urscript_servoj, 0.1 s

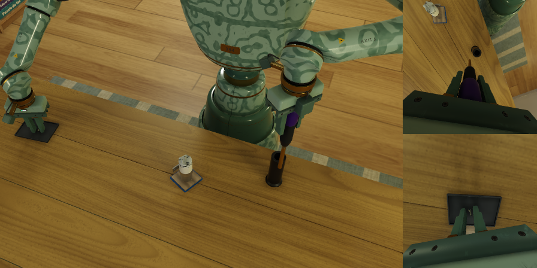R joints 68 49 -107 45 -91 61 -46, 474 -516 17, 0 0 -100, 39 -92 0, 16. L joints 100 52 -99 113 123 -102 -38, 431 232 284, 0 0 -100, -75 66 1, 35. Torso joints 385. Base. Camera 1075 285 989, -60 -25 -76, -37 93 -1
servoj([1.1949, 0.8604, -1.8658, 0.7842, -1.5909, 1.0630, -0.8017]) # right
rq_move(218) # right
servoj([1.7488, 0.9000, -1.7268, 1.9723, 2.1451, -1.7762, -0.6678]) # left
rq_move(175) # left
set_torso([0.385])
set_base([0.000, 0.000, 0.0000])

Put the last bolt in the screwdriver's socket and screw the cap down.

servoj([1.1958, 0.8638, -1.8663, 0.7889, -1.5919, 1.0624, -0.8001]) # right
servoj([1.7510, 0.9001, -1.7266, 1.9732, 2.1474, -1.7780, -0.6662]) # left
rq_move(198) # left
